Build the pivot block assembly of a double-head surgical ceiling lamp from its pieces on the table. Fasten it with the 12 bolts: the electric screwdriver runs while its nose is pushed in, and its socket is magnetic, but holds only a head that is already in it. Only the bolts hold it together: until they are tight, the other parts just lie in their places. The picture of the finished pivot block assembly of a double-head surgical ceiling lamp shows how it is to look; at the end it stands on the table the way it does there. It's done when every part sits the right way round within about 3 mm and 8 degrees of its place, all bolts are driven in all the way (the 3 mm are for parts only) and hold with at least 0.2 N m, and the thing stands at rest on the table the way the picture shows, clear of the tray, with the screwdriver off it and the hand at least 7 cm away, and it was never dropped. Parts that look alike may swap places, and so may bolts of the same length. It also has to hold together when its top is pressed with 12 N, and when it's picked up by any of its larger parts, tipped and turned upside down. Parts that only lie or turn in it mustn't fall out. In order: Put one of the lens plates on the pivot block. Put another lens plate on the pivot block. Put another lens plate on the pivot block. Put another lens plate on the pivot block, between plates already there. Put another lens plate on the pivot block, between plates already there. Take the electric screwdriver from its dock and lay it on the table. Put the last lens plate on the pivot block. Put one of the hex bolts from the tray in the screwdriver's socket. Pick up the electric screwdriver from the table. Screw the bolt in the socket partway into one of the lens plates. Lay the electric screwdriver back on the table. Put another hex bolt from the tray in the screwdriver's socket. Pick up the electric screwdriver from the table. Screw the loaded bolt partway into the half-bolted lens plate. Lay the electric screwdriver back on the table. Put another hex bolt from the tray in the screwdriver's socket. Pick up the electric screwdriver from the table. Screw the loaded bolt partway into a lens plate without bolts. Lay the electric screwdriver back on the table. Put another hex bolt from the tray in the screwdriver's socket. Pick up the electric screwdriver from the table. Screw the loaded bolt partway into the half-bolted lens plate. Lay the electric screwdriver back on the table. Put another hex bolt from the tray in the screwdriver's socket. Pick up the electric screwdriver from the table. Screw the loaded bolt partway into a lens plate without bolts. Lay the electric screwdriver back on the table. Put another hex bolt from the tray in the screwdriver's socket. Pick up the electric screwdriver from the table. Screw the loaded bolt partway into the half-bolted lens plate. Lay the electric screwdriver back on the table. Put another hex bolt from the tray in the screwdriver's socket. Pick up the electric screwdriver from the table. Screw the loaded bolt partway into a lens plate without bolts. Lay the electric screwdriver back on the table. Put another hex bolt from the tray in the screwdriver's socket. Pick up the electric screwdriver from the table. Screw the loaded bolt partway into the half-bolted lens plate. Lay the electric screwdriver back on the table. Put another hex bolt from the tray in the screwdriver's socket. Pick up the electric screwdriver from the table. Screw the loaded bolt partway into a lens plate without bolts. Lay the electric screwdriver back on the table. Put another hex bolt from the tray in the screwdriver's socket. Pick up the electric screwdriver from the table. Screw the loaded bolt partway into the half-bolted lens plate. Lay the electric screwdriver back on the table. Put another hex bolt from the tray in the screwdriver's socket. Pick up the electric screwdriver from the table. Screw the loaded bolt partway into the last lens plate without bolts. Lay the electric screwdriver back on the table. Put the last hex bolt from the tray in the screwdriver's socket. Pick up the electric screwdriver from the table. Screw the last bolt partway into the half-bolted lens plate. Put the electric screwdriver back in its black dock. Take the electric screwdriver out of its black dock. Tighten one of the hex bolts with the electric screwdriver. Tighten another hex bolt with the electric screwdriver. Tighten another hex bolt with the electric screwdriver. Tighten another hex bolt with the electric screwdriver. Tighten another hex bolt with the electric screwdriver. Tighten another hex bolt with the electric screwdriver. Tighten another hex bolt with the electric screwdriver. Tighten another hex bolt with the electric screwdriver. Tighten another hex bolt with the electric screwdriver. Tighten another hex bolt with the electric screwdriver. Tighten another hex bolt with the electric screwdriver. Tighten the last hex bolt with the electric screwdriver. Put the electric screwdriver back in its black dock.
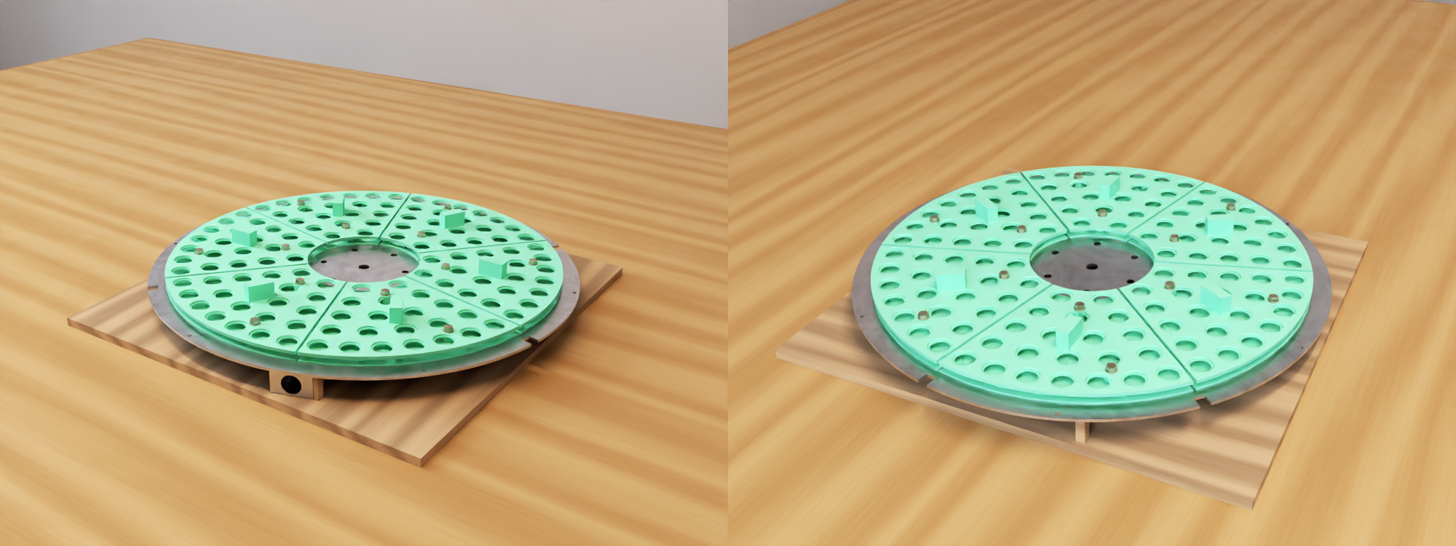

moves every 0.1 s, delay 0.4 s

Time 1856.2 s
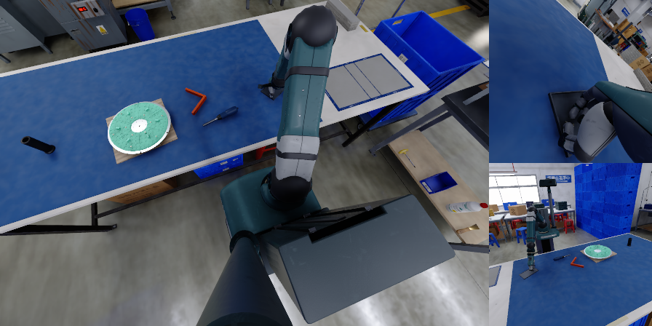C569 R538680425500600496508504600002t517534606i519560607m506543574e535556345

Rt501499501
hold
Ri499501502
Ri500500501
Rt500502499i500498499m500500499
Rt500505498i501496498m500500497
R500503499
Rm500500497
Rm500500497
Rm500500497
